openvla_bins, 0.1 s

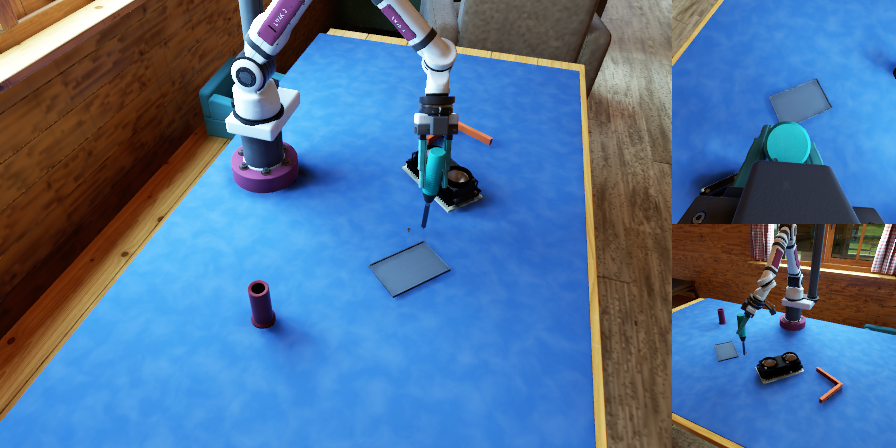R 200 -86 1016, 0 97 26, -100 1 -2, 33. Camera 814, 0 -71 -71

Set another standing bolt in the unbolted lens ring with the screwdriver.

130 120 125 128 124 125 1
